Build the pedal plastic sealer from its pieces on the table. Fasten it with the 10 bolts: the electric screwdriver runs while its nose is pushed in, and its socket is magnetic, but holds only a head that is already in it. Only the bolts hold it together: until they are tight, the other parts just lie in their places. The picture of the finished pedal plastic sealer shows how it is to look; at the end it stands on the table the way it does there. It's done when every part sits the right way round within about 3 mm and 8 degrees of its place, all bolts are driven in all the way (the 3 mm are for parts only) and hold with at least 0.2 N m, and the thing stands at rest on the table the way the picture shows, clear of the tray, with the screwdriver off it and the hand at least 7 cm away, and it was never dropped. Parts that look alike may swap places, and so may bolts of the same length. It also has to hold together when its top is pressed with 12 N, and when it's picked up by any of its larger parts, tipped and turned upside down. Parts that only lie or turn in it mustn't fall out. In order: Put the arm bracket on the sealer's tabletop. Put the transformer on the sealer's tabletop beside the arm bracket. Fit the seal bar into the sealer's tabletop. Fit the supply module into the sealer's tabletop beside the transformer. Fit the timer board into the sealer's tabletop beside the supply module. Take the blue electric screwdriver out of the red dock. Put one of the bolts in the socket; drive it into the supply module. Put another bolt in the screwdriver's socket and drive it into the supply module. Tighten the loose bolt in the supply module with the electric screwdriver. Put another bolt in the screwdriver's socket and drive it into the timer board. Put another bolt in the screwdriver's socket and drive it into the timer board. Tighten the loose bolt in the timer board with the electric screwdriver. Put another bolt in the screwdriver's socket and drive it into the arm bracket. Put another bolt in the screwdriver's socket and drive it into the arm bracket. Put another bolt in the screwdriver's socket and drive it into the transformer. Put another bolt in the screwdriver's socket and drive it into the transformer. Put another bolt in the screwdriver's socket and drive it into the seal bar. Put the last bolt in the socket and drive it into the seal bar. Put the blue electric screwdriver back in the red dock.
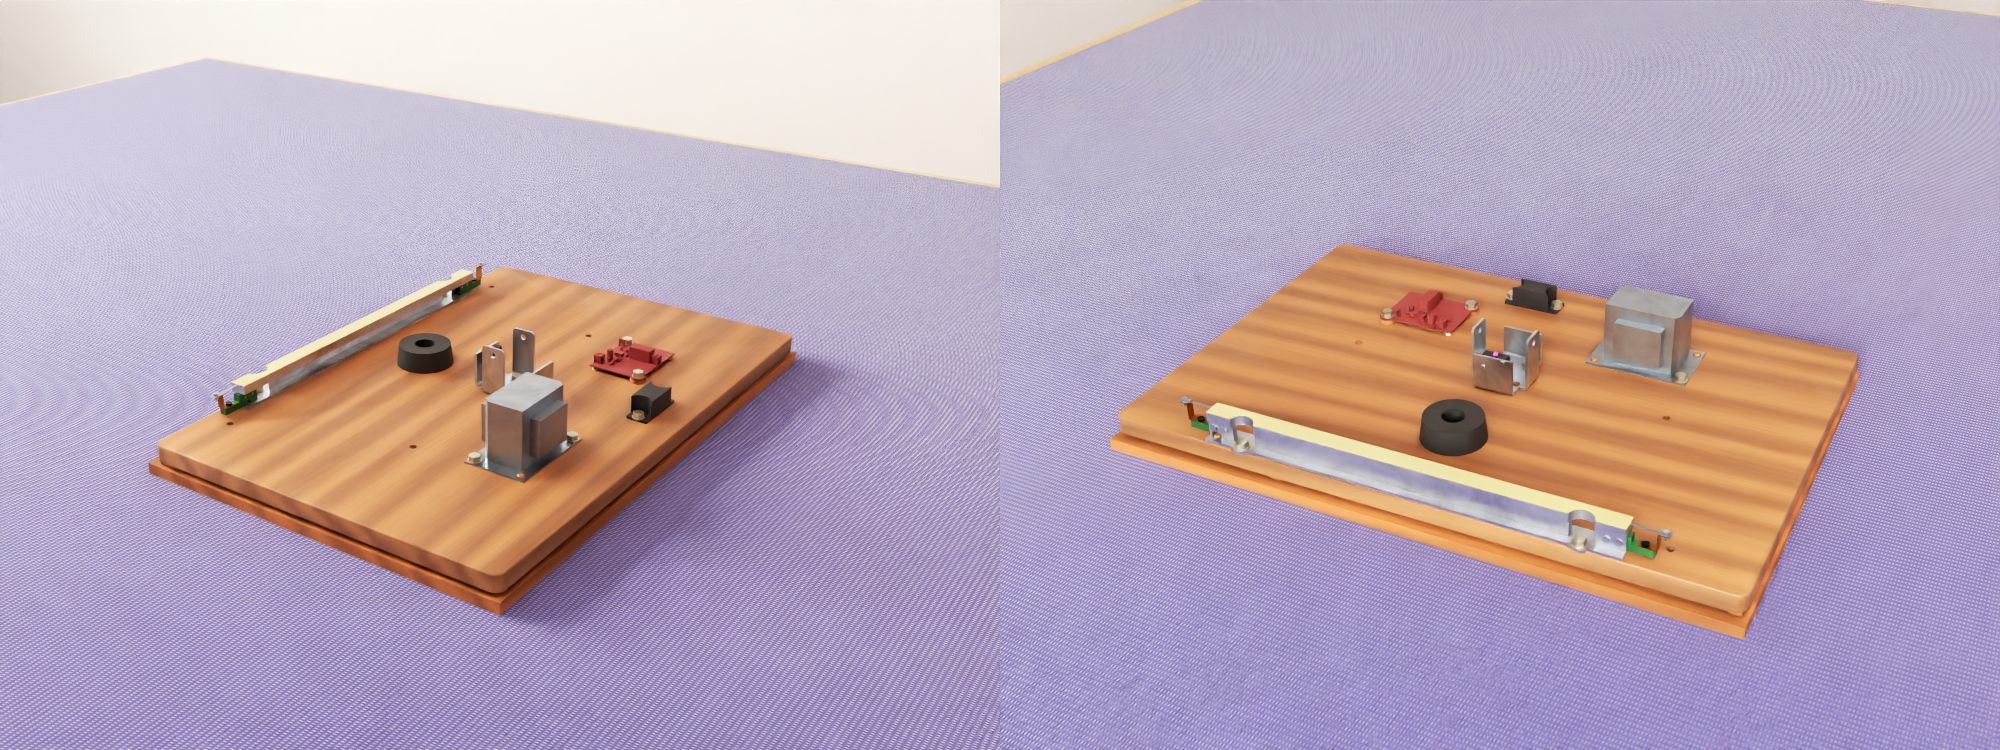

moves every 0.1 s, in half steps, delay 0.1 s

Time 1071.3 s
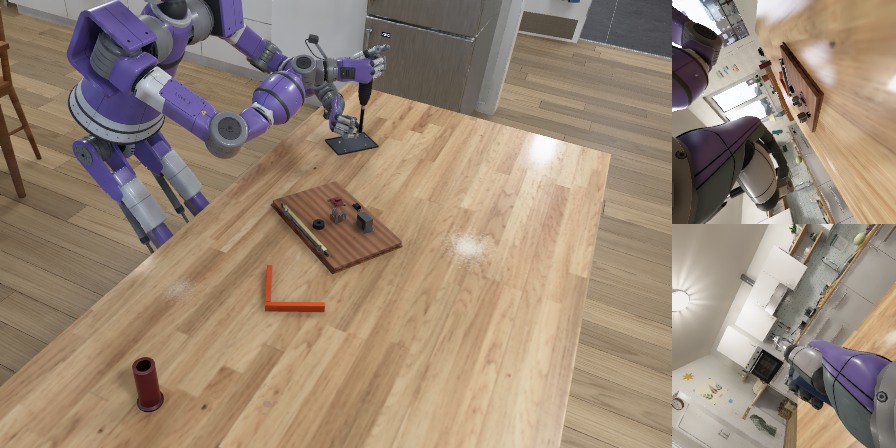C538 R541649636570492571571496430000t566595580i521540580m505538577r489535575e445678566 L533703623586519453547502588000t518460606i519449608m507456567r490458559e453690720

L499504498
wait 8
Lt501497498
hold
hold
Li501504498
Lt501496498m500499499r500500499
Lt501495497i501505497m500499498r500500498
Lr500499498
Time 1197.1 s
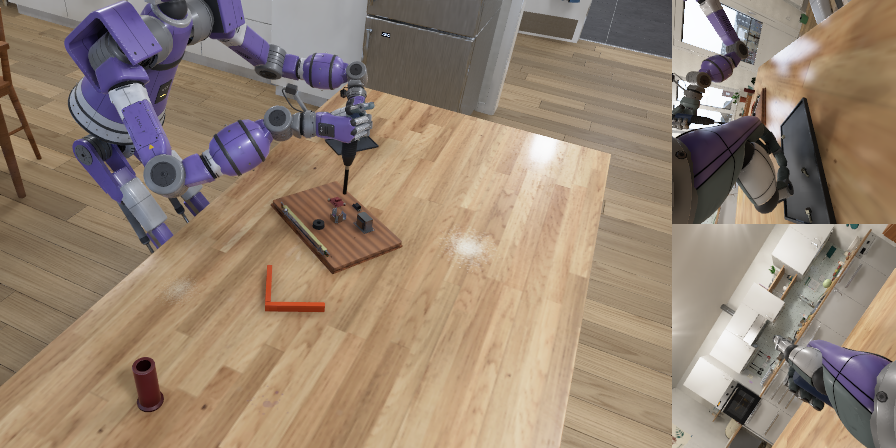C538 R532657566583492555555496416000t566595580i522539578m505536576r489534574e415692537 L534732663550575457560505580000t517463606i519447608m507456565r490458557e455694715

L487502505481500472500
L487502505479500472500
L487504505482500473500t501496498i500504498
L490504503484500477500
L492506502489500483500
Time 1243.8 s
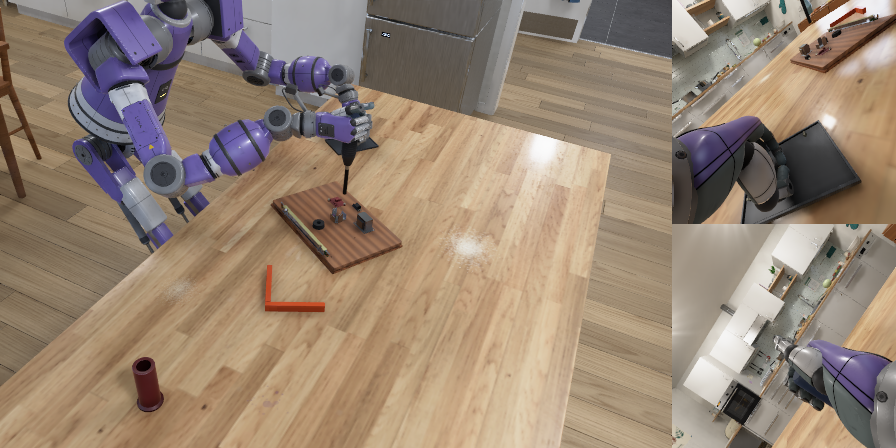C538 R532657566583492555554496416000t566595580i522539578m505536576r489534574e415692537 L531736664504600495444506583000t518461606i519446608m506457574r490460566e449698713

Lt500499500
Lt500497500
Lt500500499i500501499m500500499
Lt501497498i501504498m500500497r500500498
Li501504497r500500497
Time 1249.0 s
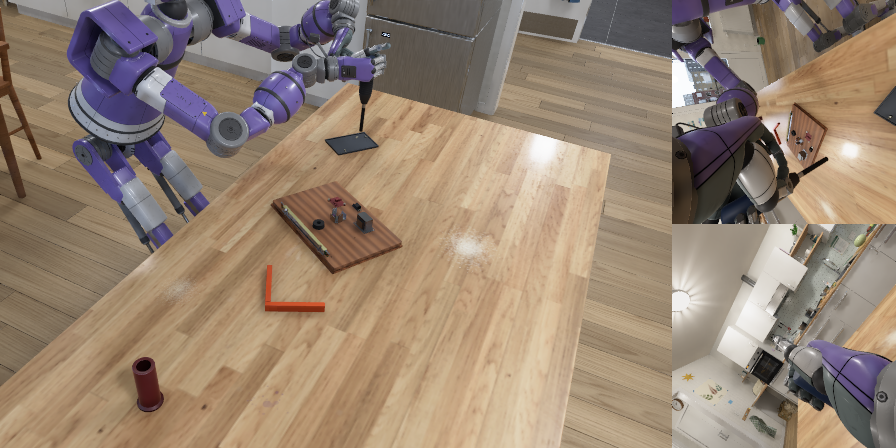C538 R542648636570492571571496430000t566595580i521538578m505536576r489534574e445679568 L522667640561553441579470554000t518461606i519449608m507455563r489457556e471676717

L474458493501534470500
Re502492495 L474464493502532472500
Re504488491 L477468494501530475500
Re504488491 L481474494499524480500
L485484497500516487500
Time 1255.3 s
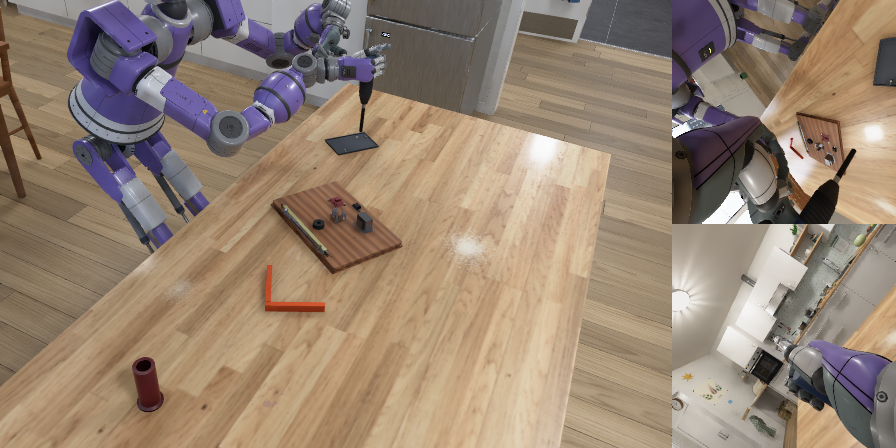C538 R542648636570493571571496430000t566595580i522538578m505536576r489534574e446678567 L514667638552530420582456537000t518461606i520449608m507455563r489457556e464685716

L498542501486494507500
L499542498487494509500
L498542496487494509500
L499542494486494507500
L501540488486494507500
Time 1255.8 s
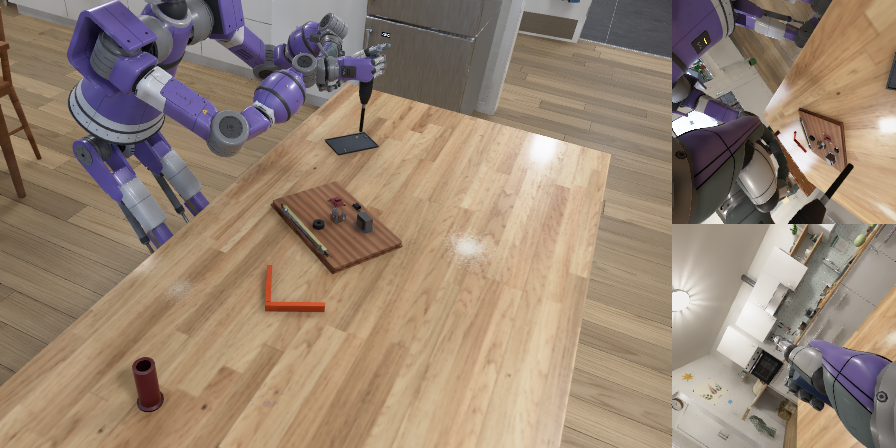C538 R542648636570493571571496430000t566595580i521538578m505536576r489534574e446678567 L513677638554523419582467546000t518461606i520449608m507455563r489457556e454695714

L503538480486494507500
L503538471484494508500
L504534464484494508500
L506532459485492510500
L507528456486494507500
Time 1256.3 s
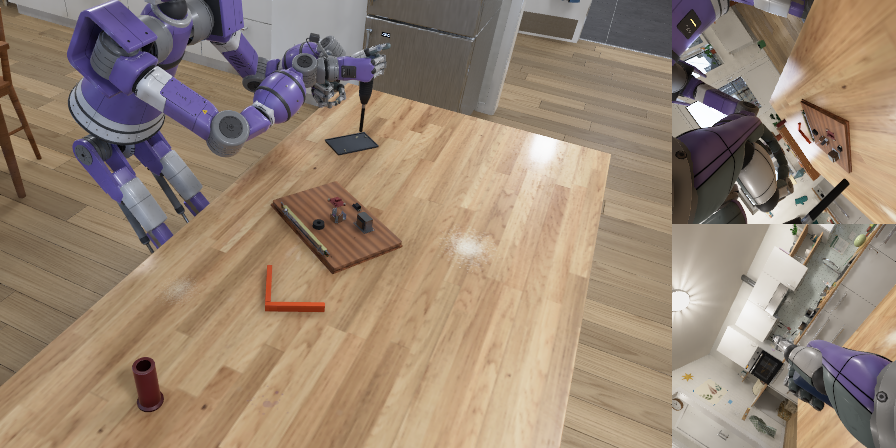C538 R542648636570493571571496430000t566595580i522538578m505536576r489534574e446678567 L515686630557516420582481555000t518461606i520449608m507455563r489457556e448703706

L506528454486494507500
L507526452486494507500
L508524453486494507500
L507522456486494507500
L508522458488494508500
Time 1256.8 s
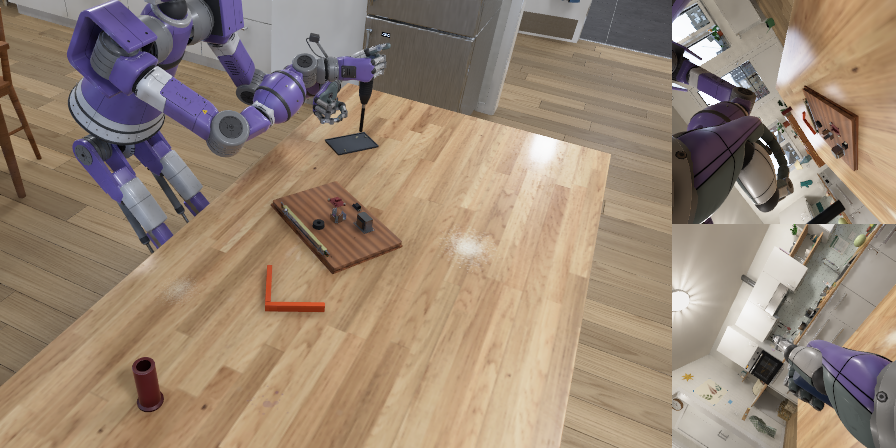C538 R542648636570493571571496430000t566595580i522538578m505536576r489534574e446678567 L517693618561510421580494560000t518461606i520449608m507455563r489457556e445709696

L509522461489494505500
L512520462491496505500
L517518462493498504500
L518514466495498503500
L520512465
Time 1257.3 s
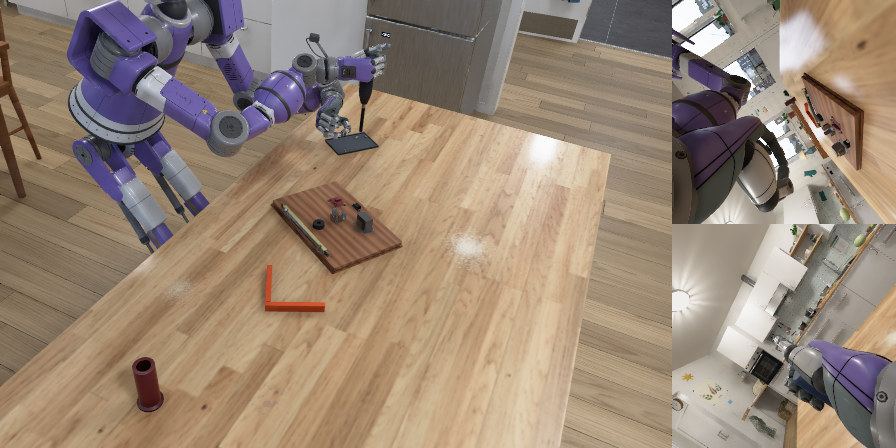C538 R542648636570493571571496430000t566595580i521538578m505536576r489534574e446678567 L521698608563507422578502563000t518461606i520449608m507455563r489457556e446711687

L525512465
L528510463
L529510465
L525508469
L518504477
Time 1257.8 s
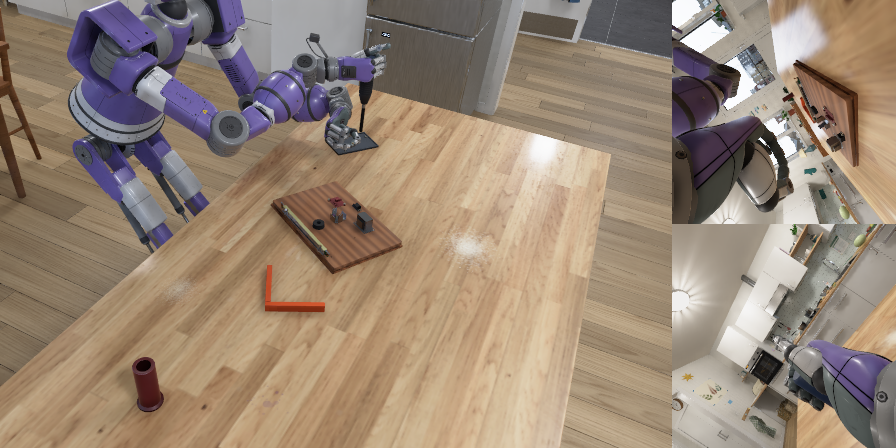C538 R542648636570493571571496430000t566595580i521538578m505536576r489534574e446678567 L528700599563506422578502563000t518461606i520449608m507455563r489457556e452710680

L510502488
hold
L500500500
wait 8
Lt501496498
hold
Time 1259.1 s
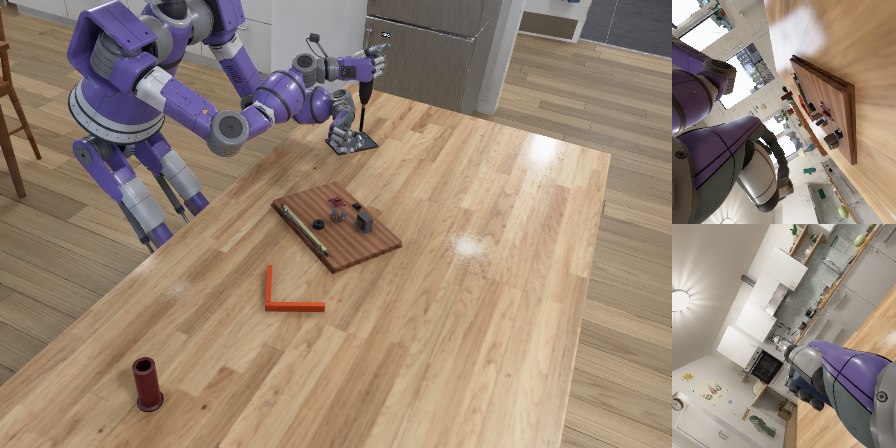C538 R542648636570493571571496430000t566595580i521538578m505536576r489534574e446678567 L529701598563507423577502563000t518461606i520449608m507455563r489457556e453710678

hold
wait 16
L497502504500496500500
L493504508501494502500
L485508514501490502500
L480510519501486502500
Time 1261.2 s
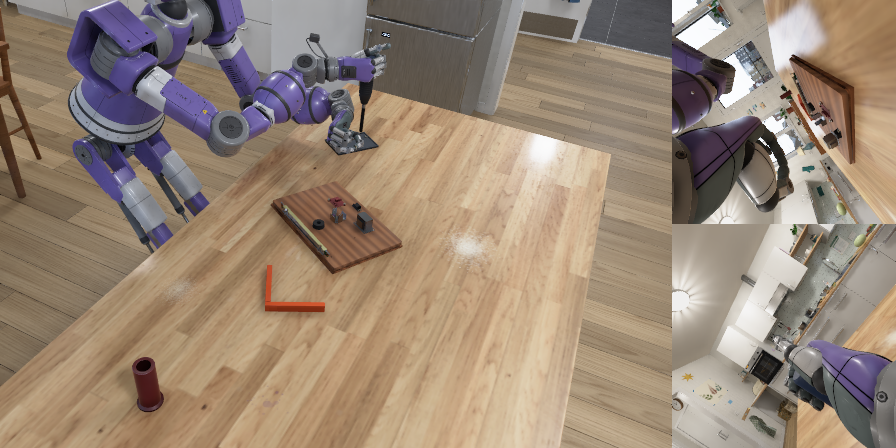C538 R542648636570493571571496430000t566595580i521538578m505536576r489534574e446678567 L528701599565507424576502565000t518461606i520449608m507455563r489457556e450711680

L479512520501484502500
L479510520499484503500
L479510520499484503500e451514505
L480512519502482504500
L484512517502484504500
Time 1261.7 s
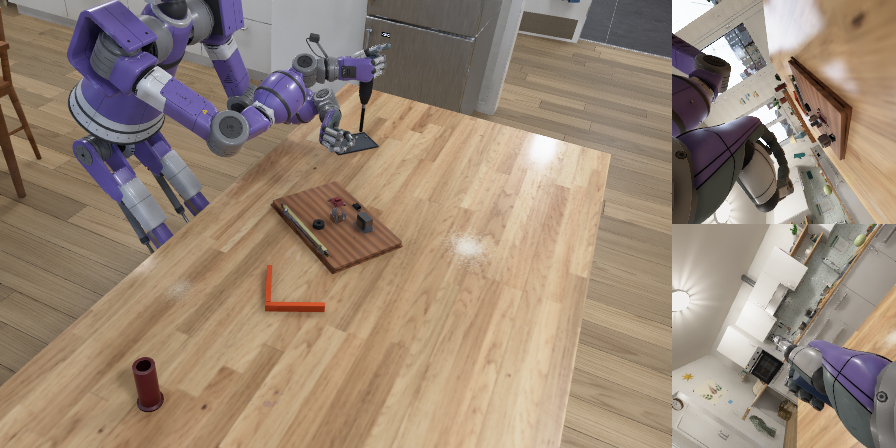C538 R542648636570493571571496430000t566595580i521538578m505536576r489534574e446678567 L523704604575509434566504575000t518461606i520449608m507455563r489457556e438715682

L488510520501482502500
L490508521501482502500e464506514
L494506519501482502500
L498506519502484504500e481498521
L506504520502484504500
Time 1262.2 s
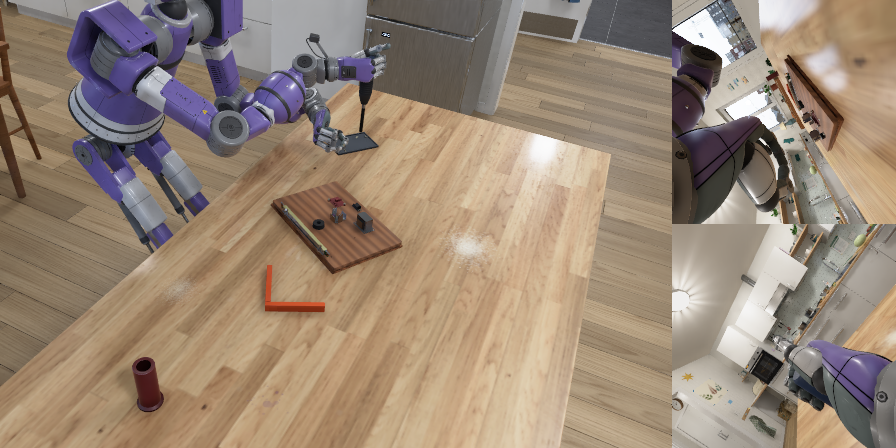C538 R542648636570493571571496430000t566595580i521538578m505536576r489534574e446678567 L521707610584512447553504585000t518461606i520449608m507455563r489457556e430716686

L510504520501482502500
L515502521501480502500
L520502521502480504500e493502499
L525502523502478504500e499500507
L525504523502476504500e499500507
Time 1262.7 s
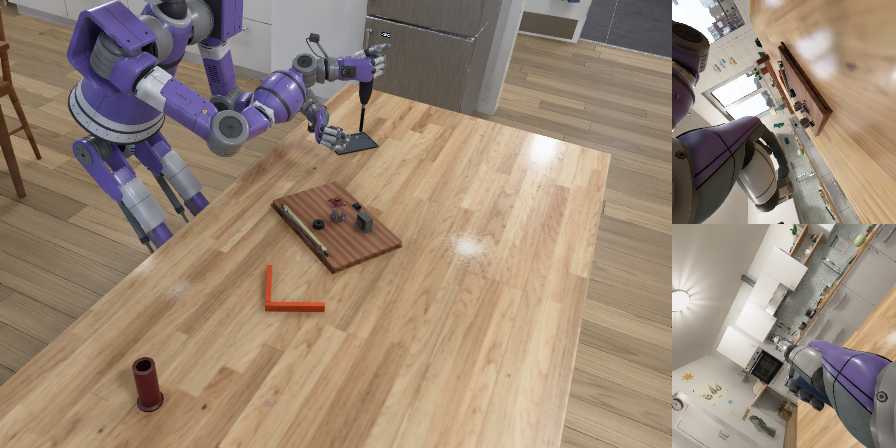C538 R542649636570493571571496430000t566595580i521538578m505536576r489534574e446678567 L525708616591515462538504593000t518461606i520449608m507455563r489457556e427716687

L524502526502476504500
L524500526502476504500e495502491
L523498524502478504500e500500491
L522496520504480503500e502500490
L517494516503484501500
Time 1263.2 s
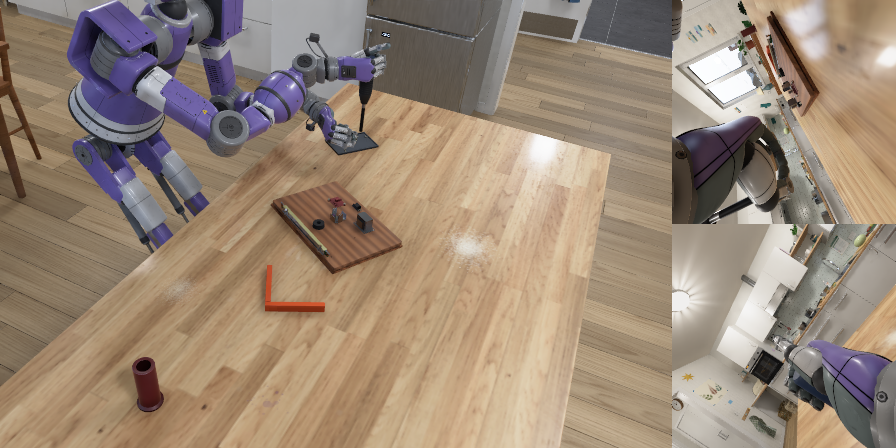C538 R542648636570493571571496430000t566595580i521538578m505536576r489534574e446678567 L532708623597518482518503598000t518461606i520449608m507455563r489457556e427716685

L509490509e504500495
L502488504e507498510
L500488500500498500500e509498513
L500490500
hold
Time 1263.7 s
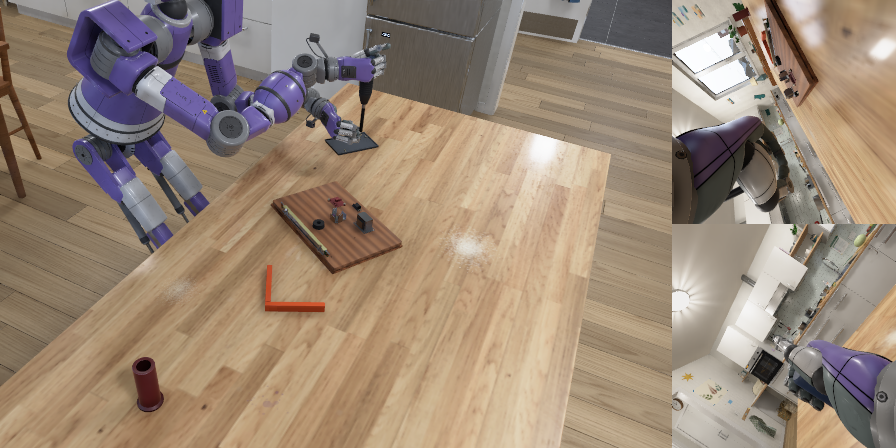C538 R542649636570493571571496430000t566595580i521538578m505536576r489534574e446678567 L534705625597519488512502599000t518461606i520449608m507455563r489457556e428716686

hold
hold
hold
Li500503498
hold
hold
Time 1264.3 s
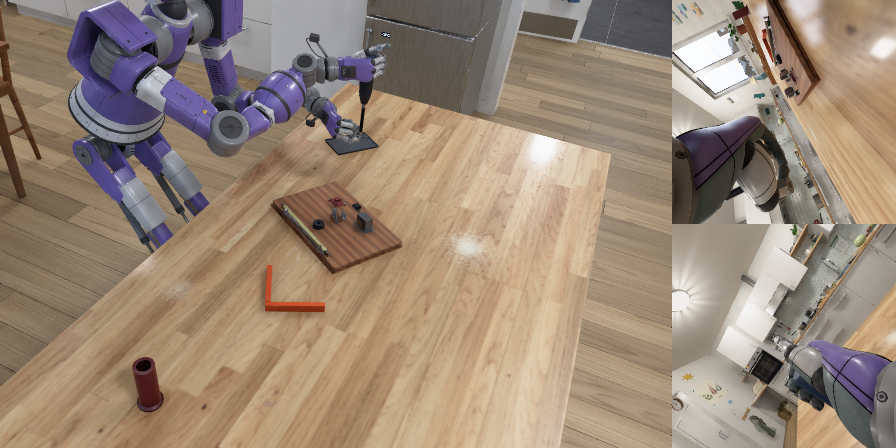C538 R542648636570493571571496430000t566595580i521538578m505536576r489534574e446678567 L534705625597519488512502599000t518461606i520449608m507455563r489457556e428716686

hold
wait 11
L500498500
L502496499
L504496498500502500500
L504496498
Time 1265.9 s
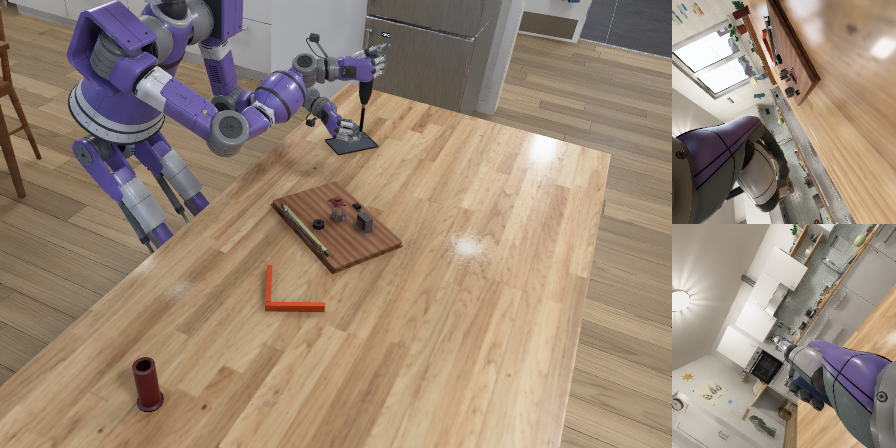C538 R542648636570493571571496430000t566595580i521538578m505536576r489534574e446678567 L534704625597519488512502599000t518461606i519449608m507455563r489457556e429716686

L503496501
hold
L499498503
hold
hold
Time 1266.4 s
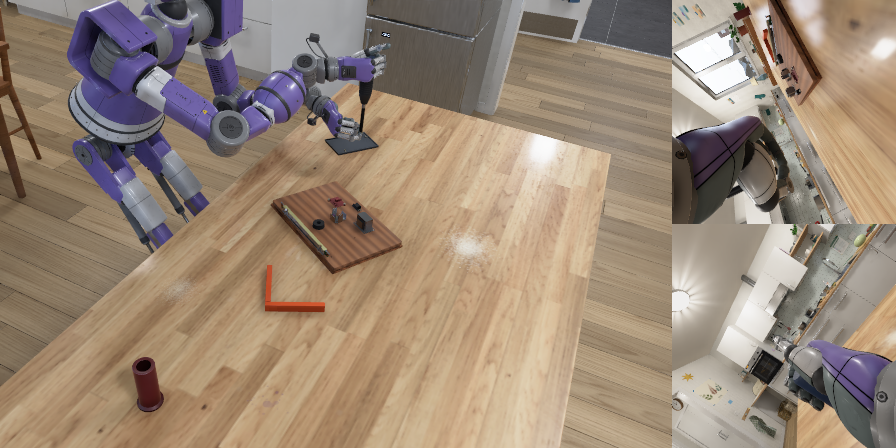C538 R542648636570493571571496430000t566595580i521538578m505536576r489534574e446678567 L535704625597519487513502599000t518461606i519449608m507455563r489457556e430716687

L498500501
hold
L496498500
hold
hold
L499500498
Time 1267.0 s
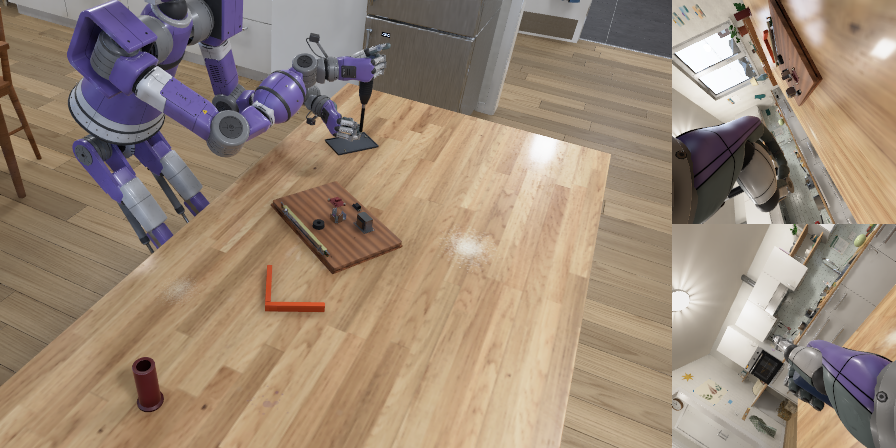C538 R542648636570493571571496430000t566595580i521538578m505536576r489534574e446678567 L534704625597519487513502599000t518461606i519449608m507455563r489457556e429716687

L498500496
hold
L501498497
hold
L502498499
